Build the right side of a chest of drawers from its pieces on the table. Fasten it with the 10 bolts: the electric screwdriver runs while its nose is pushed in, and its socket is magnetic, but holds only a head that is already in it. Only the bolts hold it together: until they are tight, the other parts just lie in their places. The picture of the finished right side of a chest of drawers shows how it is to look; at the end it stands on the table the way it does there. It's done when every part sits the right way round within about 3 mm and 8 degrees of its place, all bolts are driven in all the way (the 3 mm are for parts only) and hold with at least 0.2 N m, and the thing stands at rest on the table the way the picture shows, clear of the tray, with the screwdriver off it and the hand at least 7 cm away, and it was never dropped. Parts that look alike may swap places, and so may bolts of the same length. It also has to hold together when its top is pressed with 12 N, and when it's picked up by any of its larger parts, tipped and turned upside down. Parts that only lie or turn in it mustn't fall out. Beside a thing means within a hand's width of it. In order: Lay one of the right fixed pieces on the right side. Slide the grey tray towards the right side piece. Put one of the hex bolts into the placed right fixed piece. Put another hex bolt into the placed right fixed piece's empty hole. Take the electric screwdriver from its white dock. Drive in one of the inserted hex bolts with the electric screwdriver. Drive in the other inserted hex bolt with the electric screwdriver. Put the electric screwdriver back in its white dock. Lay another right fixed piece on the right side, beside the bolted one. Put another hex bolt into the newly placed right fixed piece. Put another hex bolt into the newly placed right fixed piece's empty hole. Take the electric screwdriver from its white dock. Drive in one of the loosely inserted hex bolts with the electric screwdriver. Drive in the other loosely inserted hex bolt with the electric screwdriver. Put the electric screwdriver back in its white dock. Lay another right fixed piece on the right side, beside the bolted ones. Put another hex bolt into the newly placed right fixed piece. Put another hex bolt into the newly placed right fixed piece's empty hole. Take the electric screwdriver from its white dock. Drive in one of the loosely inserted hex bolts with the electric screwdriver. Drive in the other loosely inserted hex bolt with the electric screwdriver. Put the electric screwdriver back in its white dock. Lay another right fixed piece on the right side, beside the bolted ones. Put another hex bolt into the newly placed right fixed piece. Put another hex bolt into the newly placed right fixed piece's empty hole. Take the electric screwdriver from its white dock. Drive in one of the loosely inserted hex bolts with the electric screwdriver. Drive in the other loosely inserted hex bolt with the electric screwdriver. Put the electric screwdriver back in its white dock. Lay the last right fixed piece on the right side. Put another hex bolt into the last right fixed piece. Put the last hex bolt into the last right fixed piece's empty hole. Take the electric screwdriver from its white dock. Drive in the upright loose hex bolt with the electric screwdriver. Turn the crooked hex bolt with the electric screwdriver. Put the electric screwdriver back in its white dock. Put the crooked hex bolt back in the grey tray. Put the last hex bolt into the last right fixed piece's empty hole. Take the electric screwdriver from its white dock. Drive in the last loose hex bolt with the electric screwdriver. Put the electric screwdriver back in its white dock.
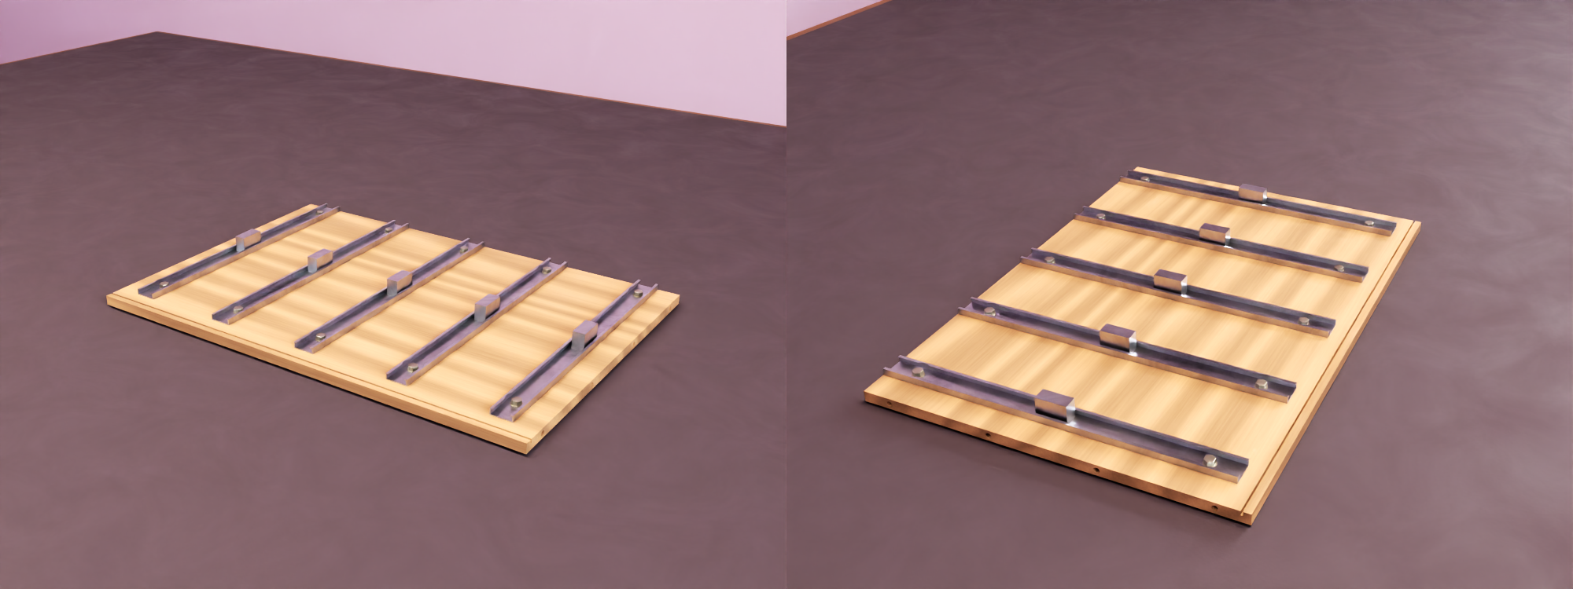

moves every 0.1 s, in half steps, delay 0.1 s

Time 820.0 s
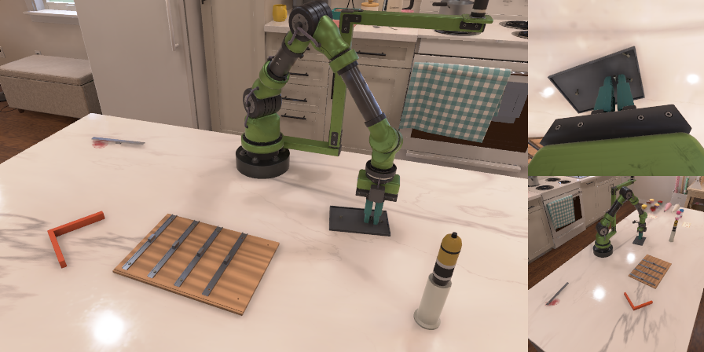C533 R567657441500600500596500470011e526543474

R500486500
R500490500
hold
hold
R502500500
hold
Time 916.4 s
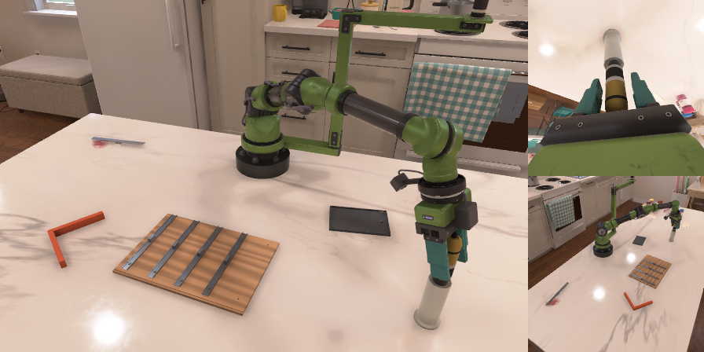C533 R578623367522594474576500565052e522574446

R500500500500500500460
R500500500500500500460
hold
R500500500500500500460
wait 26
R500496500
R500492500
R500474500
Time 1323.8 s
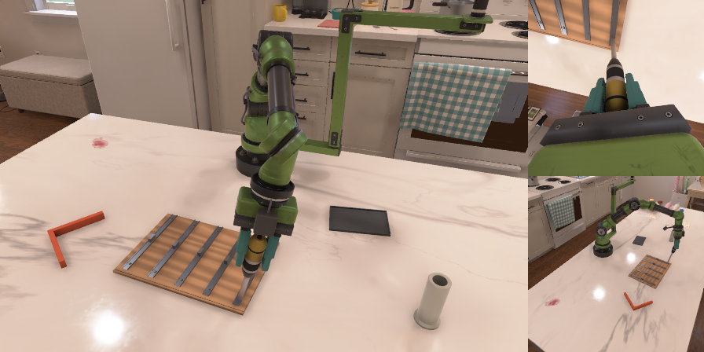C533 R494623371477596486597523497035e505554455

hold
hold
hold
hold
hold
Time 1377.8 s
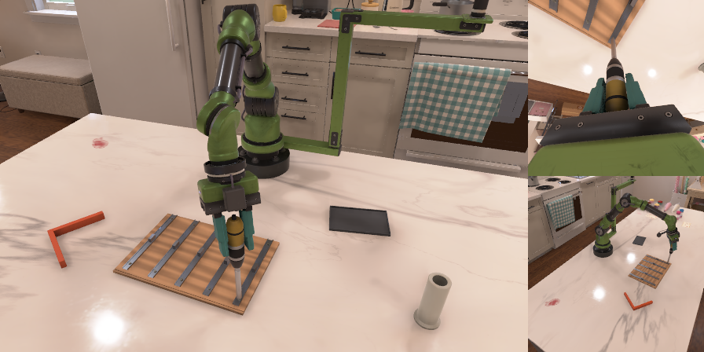C533 R487620377510595470594501535035e488543467

hold
hold
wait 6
R500492502
R500484502
R497474503501500496500
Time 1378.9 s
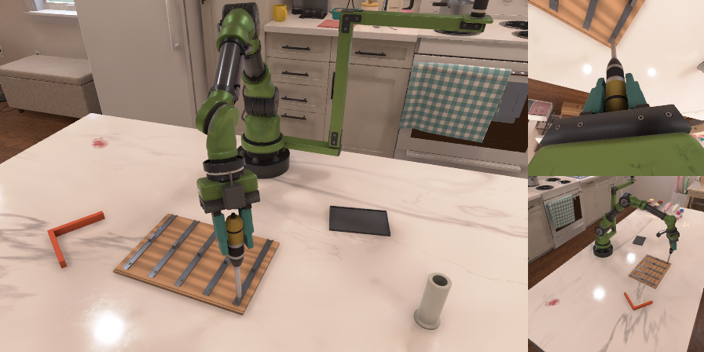C533 R487619377511595470594501535035e488542468

R492466507502500490500
R483454511503500476500
R474444515505502460500
R465436519498500444500
R460432522489500438500
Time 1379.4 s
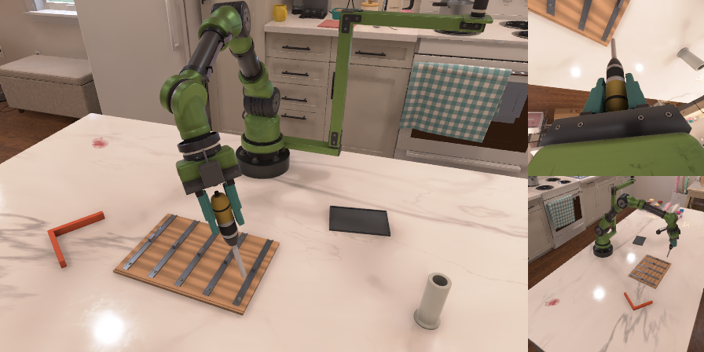C533 R483608380532591472592478534035e483542470

R458430522479502438500
R459430520470502440500
R461438518464504449500
R467446517464506459500
R477462511473506474500
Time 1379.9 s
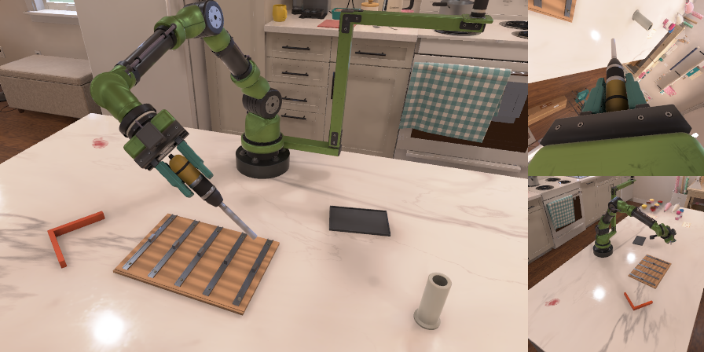C533 R472590385571553453571444544035e466543479

R486480507485504484500
R495492503
hold
hold
hold
hold
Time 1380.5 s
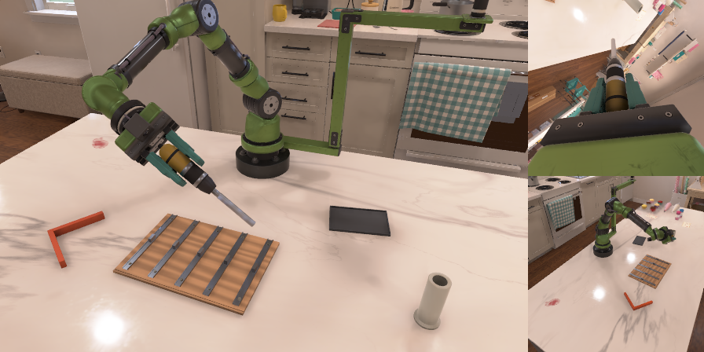C533 R469586386574541446566442548035e462543483

R500498500
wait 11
R500500500
R502506498503500503500
R510516494510498510500
R521530488520498523500
R531546482529498535500
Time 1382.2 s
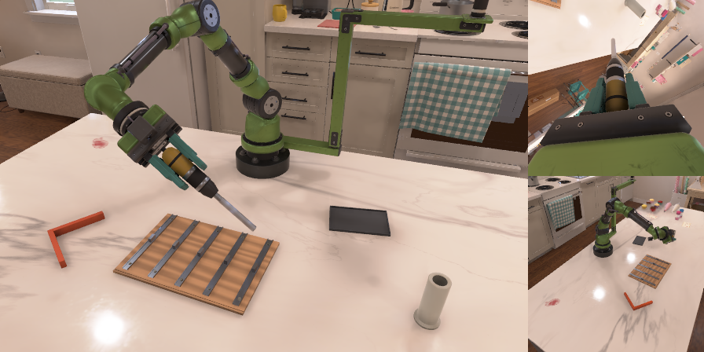C533 R471589385572548450569443545035e463543482

R540558476535498545500
R541566472533500554500
R542566468524500560500
R542562468515502561500
R539562470506502557500
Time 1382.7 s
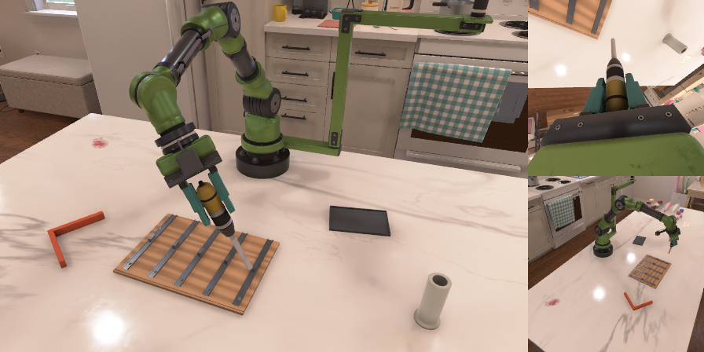C533 R482606378538587468590472533035e476543472

R532558474500500547500
R522550484497500530500
R512538492499500516500
R503522497
R500510500
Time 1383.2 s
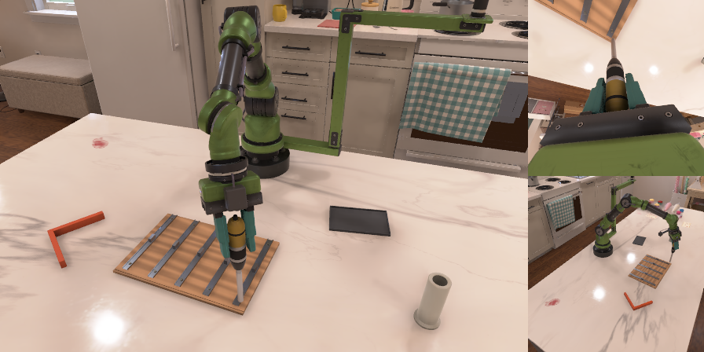C533 R488619373509595469595501532035e489544466

hold
hold
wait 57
R502500498
R503500495507502504500
R506500489513502507500
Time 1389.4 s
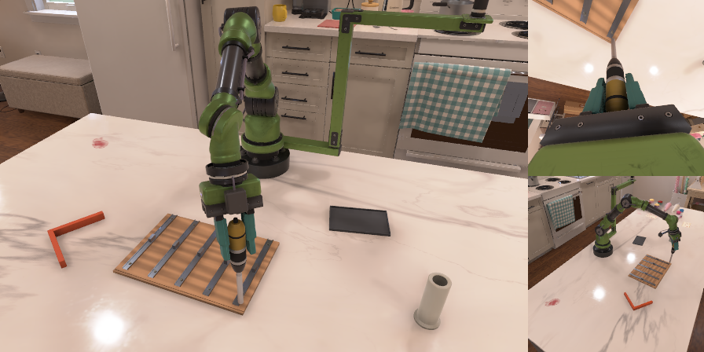C533 R488620373510595469595501532035e489544466

R509502486516502510500
R512504484518502510500
R510506482520502511500
R508506481522502513500
R508510481522502513500
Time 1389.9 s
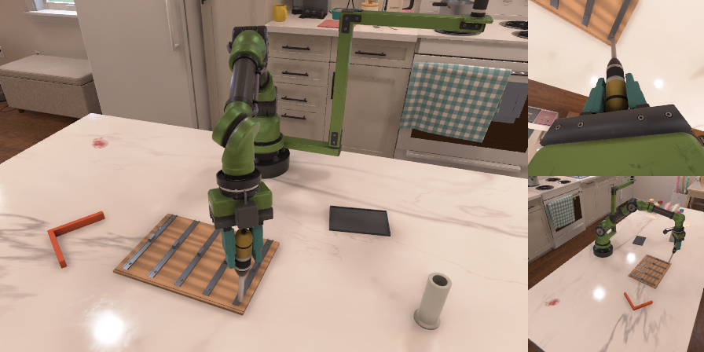C533 R491621369501599484595504531035e494553455

R509510479520502511500
R506508481516504510500
R509506488513502507500
R507502495
hold
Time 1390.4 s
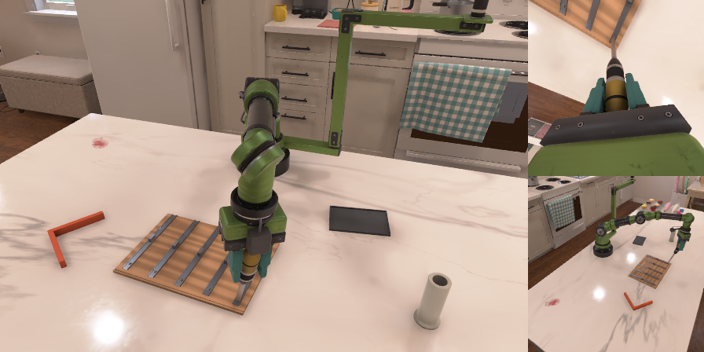C533 R493623365491600502595508530035e499577441

hold
R500498500
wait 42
R500500502
R500504502
hold
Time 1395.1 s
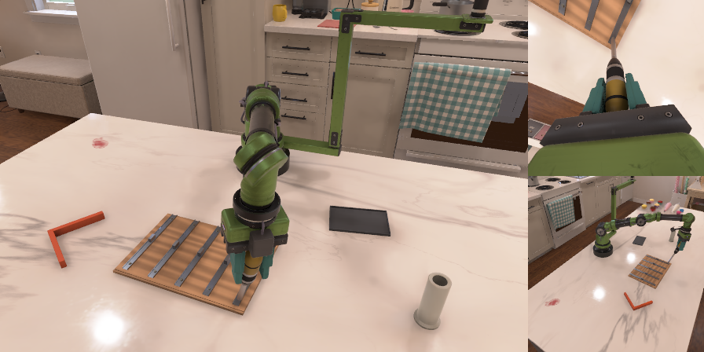C533 R493624365491600502595508530035e499578440

hold
hold
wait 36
R502500502
R502502502
R500502502
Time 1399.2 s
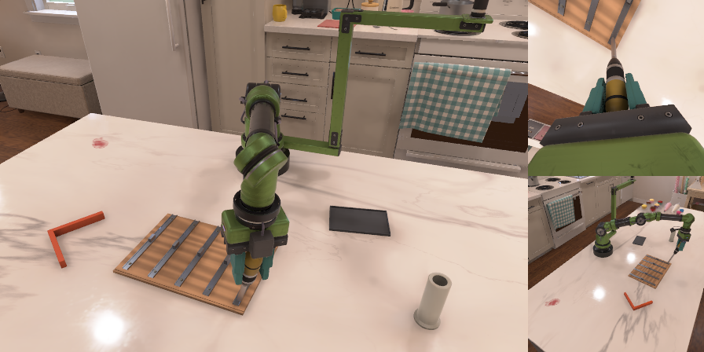C533 R493625365491600502595508530035e499577441

R498504502
hold
R500504500
hold
hold
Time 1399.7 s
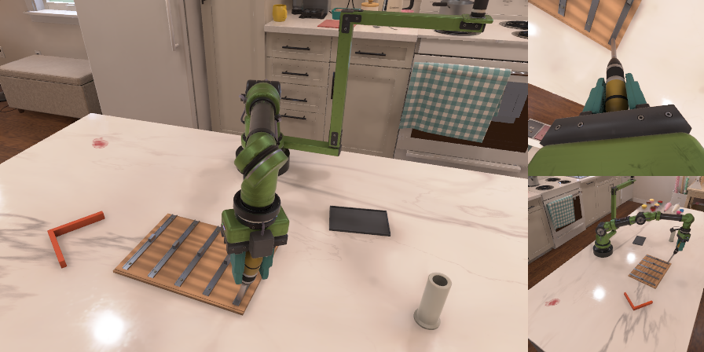C533 R493625365491600502595508530035e499575441

hold
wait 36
R500502498
R500498498
R503494497
R503492497
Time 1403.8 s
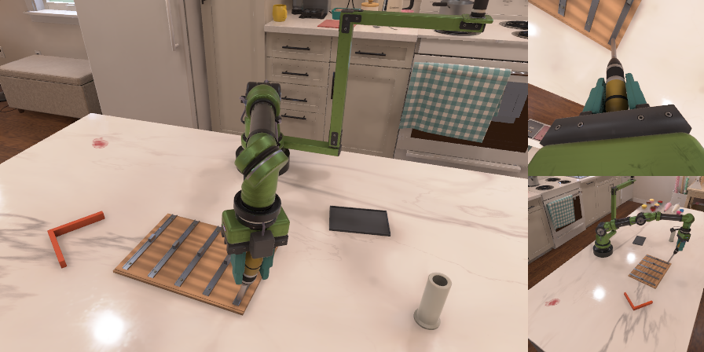C533 R493624365491600503595508530035e499576441

hold
hold
hold
hold
hold
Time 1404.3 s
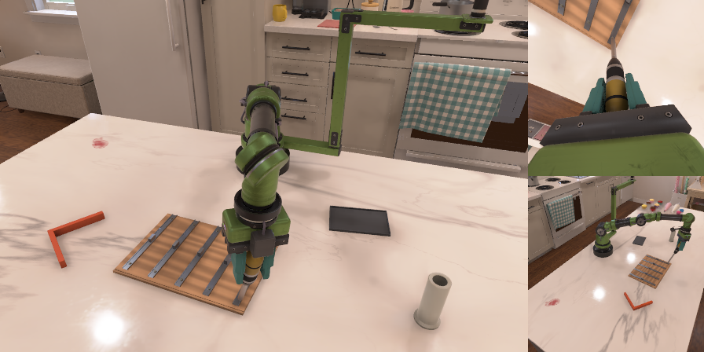C533 R493624365491600502595508530035e499578440

R498498502
R492494507495500497500
R491492512487502493500
R491488521482502490500
R490488528478500489500
R484488533474500486500
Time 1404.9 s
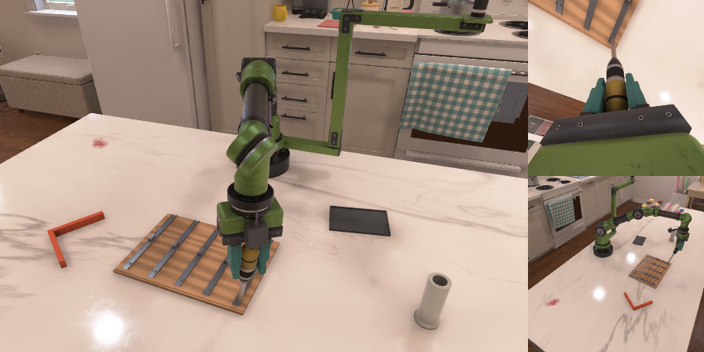C533 R492623367495600494596506529035e497562448

R484490533474500486500
R485492530476500489500
R486494526480500489500
R488496516487500493500
R494498507
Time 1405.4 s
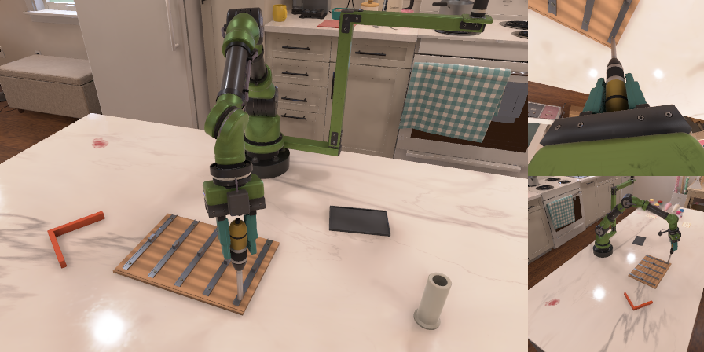C533 R488621375507596471596501528035e490544466

hold
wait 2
R500498500
R500498498
R504496491
R505496485
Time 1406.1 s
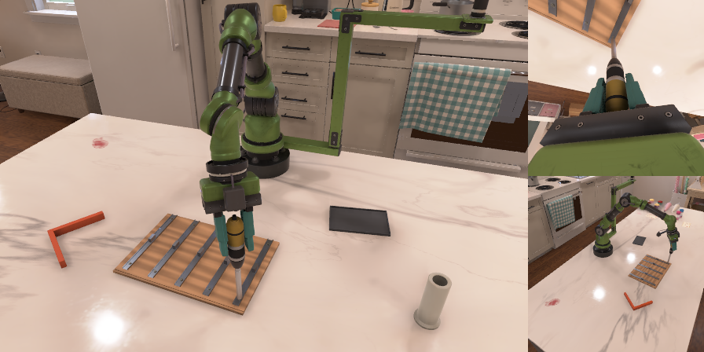C533 R487620376508595469596501528035e489543468

R506496483
R503498486
R502498492
hold
hold
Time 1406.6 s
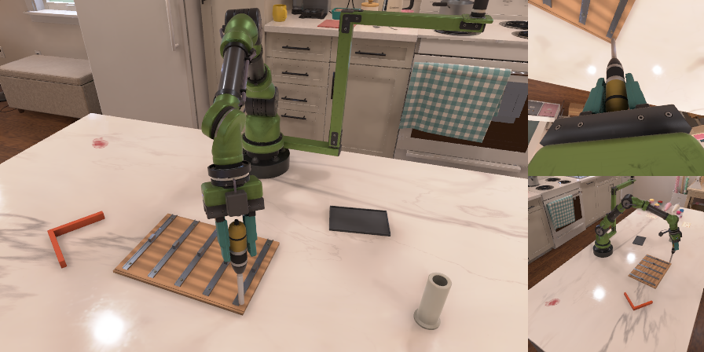C533 R488620372508595469596501528035e490545465

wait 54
R500500498502500500500
R503500495505500503500
R508502492510500508500
R513504488514498511500
R513506487516498512500
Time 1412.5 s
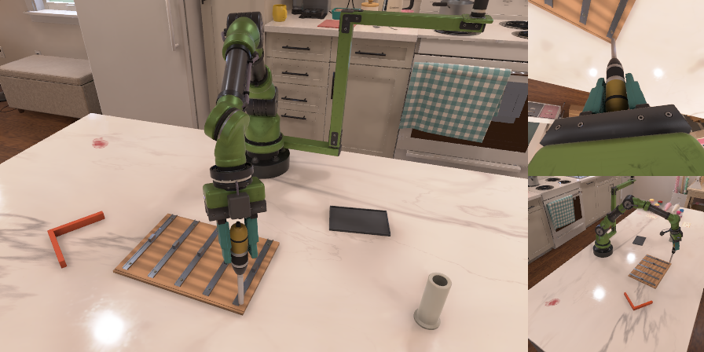C533 R489620371505596474596503528035e491547462

R513506488518498512500
R513508488518498512500
R511508486516498512500
R511508488514500511500
R508506492512500509500
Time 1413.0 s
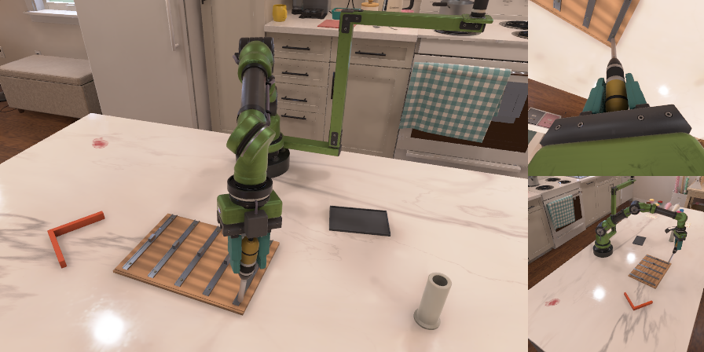C533 R493622368494599489595509531035e497558452

R505504495509498506500
R503502497
hold
hold
hold
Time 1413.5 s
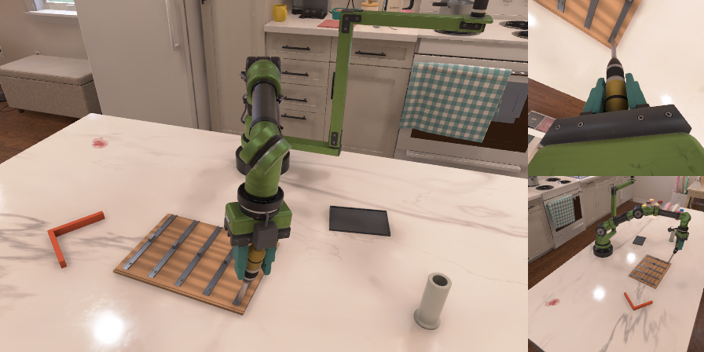C533 R494624367490599496594511532035e499564447

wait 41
R500498502
R499496504
R499496504
hold
R500498500502500500500
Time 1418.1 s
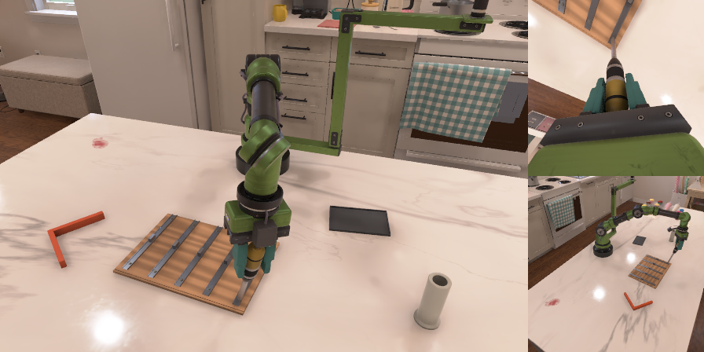C533 R494623367490599496594511532035e499563447

hold
hold
hold
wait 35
R502500498
hold
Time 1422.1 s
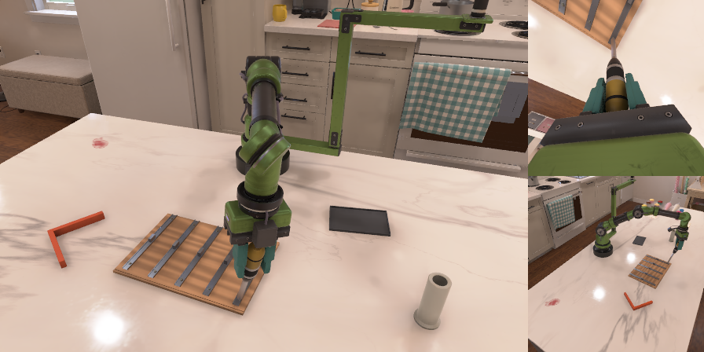C533 R494623367490599496594511532035e499564447

hold
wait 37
R500502500
R500506502
R498506502
R498506502
